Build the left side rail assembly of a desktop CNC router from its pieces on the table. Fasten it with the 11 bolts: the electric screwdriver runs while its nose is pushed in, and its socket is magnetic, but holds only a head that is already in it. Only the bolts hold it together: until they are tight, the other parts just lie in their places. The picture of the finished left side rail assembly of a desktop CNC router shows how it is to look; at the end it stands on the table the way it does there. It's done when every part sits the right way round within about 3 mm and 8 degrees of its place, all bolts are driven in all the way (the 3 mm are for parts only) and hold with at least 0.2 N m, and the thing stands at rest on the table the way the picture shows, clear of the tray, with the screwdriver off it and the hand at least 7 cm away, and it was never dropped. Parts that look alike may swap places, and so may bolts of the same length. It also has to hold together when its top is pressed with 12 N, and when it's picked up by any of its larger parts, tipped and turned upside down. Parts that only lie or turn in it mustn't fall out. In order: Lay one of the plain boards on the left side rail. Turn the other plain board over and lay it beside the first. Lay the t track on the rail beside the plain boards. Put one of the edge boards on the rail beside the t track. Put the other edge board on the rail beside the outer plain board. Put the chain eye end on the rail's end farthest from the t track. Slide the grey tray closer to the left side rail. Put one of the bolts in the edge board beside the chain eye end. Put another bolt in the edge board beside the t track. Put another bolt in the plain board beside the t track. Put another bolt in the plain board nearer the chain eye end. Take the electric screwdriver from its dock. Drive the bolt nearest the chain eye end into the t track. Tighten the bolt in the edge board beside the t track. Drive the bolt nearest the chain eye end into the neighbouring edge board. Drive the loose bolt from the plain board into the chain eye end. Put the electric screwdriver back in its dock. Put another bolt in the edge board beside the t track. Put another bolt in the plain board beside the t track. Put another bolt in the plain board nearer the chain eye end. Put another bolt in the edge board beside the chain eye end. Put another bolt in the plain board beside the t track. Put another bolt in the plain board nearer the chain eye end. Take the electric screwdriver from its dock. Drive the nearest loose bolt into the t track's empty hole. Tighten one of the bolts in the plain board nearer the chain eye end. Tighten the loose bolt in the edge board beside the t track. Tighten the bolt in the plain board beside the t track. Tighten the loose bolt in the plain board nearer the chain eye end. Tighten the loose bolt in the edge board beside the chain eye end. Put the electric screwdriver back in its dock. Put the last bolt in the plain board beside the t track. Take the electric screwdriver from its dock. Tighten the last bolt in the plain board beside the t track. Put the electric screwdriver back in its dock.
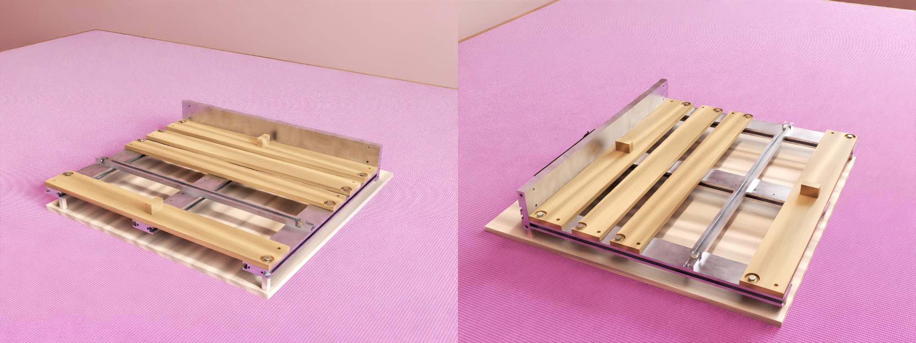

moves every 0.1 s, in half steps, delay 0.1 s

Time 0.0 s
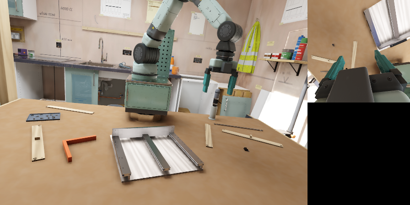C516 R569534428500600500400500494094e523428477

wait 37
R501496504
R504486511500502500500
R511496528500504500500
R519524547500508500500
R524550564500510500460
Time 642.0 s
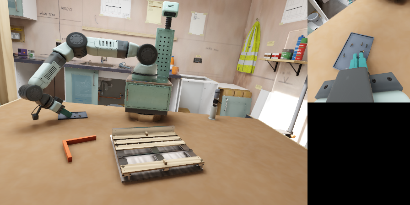C516 R394597480545564562581500442006e400503493

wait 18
R500486500
R502468499
R510452486497502503500e500458513
R520442469493504504500
R536450447490506507500
R550466426486508510500
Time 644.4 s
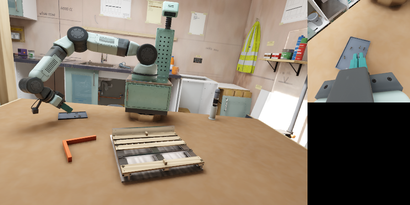C516 R396587476544566560581500441006e400494495

R560482415485510511500
R561492414483512512500
R565496413483510514500e512478478
R566496415483510514500
R572498413484510515500
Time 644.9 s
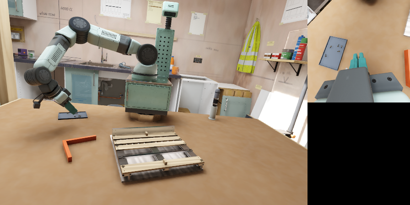C516 R411582455540579547575500434006e403485489

R575502416484512515500
R576502422484512515500
R579502432484510515500
R583502437484510515500
R586504438484510515500e532474455
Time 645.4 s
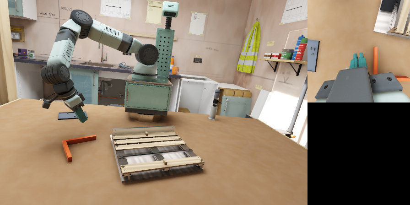C516 R432582433531590531569501427006e409478478

R585502444484510517500
R593500448484510517500
R593500457486510517500
R593500463486510517500
R598500466486512517500
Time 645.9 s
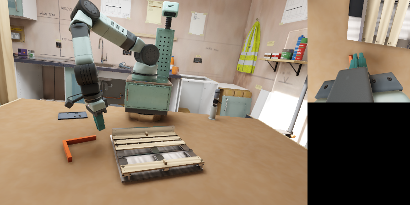C516 R456583419519597515562500421006e421469463

R598500472488512516500e593462434
R602500477489510518500
R599502482487510519500
R599500488487510519500
R599498497489510518500e634474459
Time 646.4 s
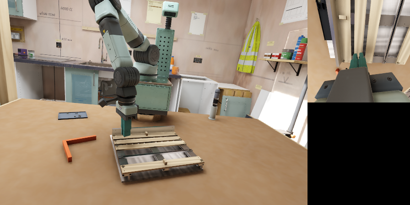C516 R483584411503600502554500416006e450458445

R601498502489512520500
R600500507489512520500
R602500511491510519500
R601500517491510519500e614510490
R599502524491510519500
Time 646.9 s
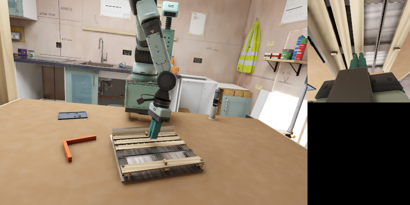C516 R510583412485599492545500411006e486454438

R601502528491510519500
R594502526491510519500
R583504525493510517500
R572508522494508514500
R555512516495506512500
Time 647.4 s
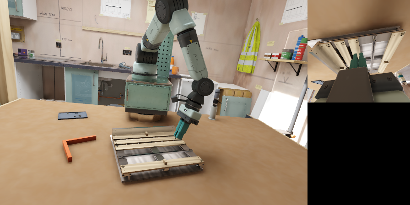C516 R536584419467593487537500407006e514459438

R536516510
R520520504499502502500
R508516500
hold
R498500501
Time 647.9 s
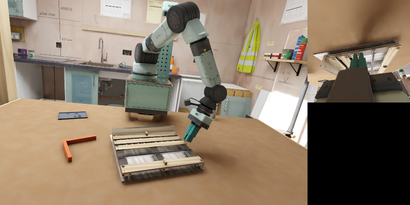C516 R545588421461591485534499406006e524465439

hold
hold
hold
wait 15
R501506502
R501512504
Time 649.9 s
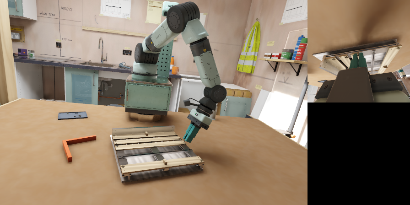C516 R544588421461591485534499406006e524465439

R501510504
hold
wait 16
R500502500
hold
hold
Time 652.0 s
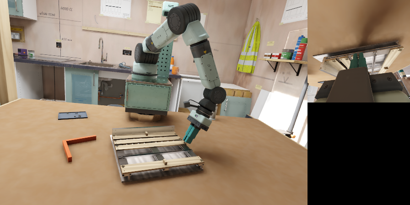C516 R544590422461591485534499406006e525467438

hold
hold
hold
R500502500
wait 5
R500502500
hold
hold
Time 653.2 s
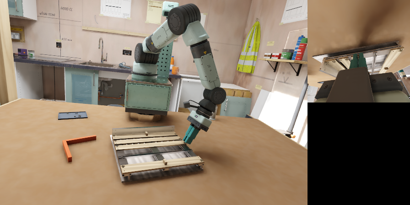C516 R544590422461591485534499406006e525467438

hold
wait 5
Re547482536
hold
R502498499
R498502501
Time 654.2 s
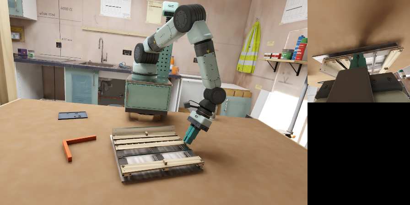C516 R544590422461591485534499406006e531464443

hold
hold
R500502500
hold
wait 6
Re517496514
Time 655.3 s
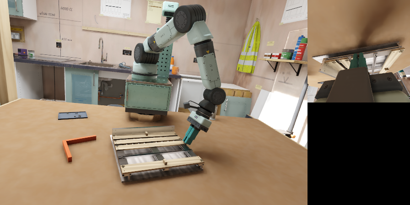C516 R545591422461591485534499406006e531465443

hold
hold
hold
R500502500
hold
hold
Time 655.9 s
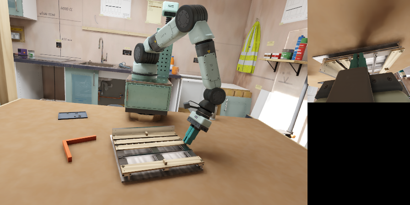C516 R545591422461591486534499406006e533464444

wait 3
Re507498504
R500500500500500500515
R502500499500500500505
hold
R500500500
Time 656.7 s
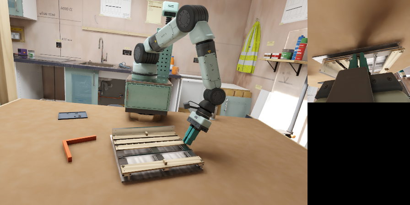C516 R545591422461591485534499406017e534464445

hold
hold
hold
hold
hold
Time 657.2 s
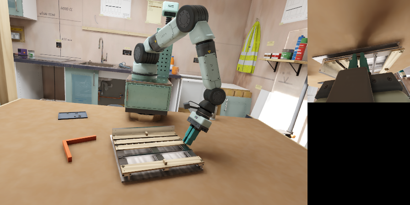C516 R545591422461591486534499406011e534464445

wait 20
R500496500
R500480500
R493466498500498500500
R468464491503496495500
R440474483505494488500
R418486477506492486500
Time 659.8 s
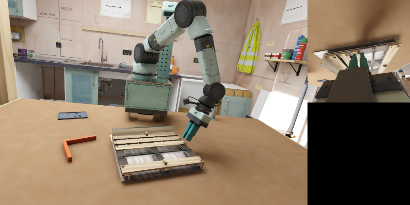C516 R542585421463592486535499406011e530459446

R406494472507490483500
R403500471509490481500
R399504472509490481500
R400506474509490483500
R399506477509490483500
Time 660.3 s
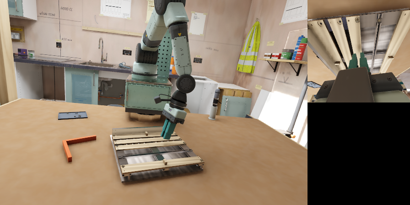C516 R517584414479597490543500410011e507451441

R399506483509490483500
R396506490509490483500
R400504495509490483500
R396504503511490482500
R400504508511490482500
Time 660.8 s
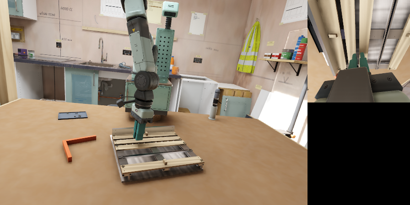C516 R490585410496600498551500414011e470453440

R398504515511490482500
R400502522511490482500
R402500528512490484500
R401502532512490484500
R407506537512490484500
